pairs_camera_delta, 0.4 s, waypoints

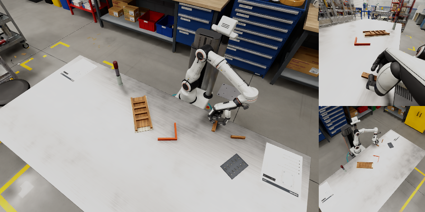R 397 127 1239, -20 90 39, -92 -31 25, 3, tips 24 49 154, 26 85 157, 9 62 105, -14 57 94, -30 55 84. Base. Camera 1847, 0 -63 -78

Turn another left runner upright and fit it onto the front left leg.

position x=+0 y=+19 z=+25 rotation rx=+0.0 ry=+0.1 rz=-0.3 grip=-1 thumb thumb_x=+1 thumb_y=-1 thumb_z=+1 index index_x=+0 index_y=-1 index_z=+0 middle middle_x=+0 middle_y=+1 middle_z=+0 ring ring_x=+0 ring_y=+0 ring_z=+0 little little_x=+0 little_y=+0 little_z=+0 | base forward=+0 left=+0 turn_left=+0.0
